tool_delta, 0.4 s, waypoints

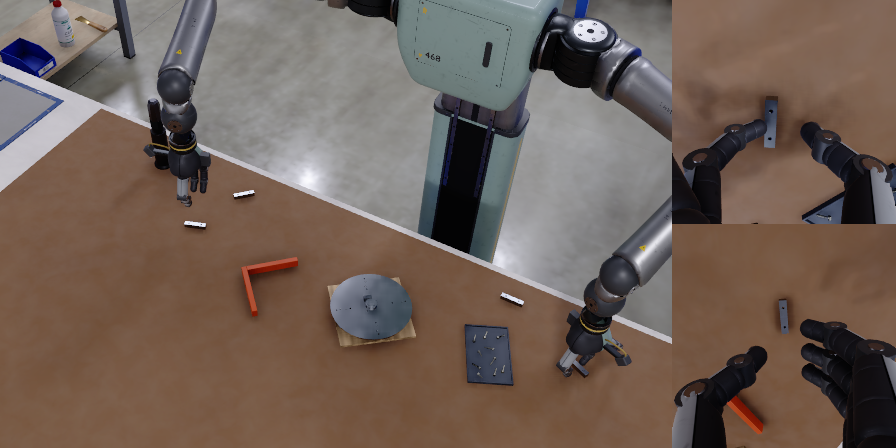R -309 1361 1367, 0 100 0, 15 0 99, 30, tips 0 -24 145, 23 23 146, 0 23 146, -23 23 146. L 540 1451 964, 1 100 0, -82 1 -57, 30, tips 0 24 145, 23 -103 129, 0 -23 146, -23 -102 129. Base. Camera 1477, 2 73 68, 100 -2 0

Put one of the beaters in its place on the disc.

R500500500500500500501t500500500i500500500m500500500r500500500 L500492486500500500501t500500500i500500500m500500501r500500500 B500500500
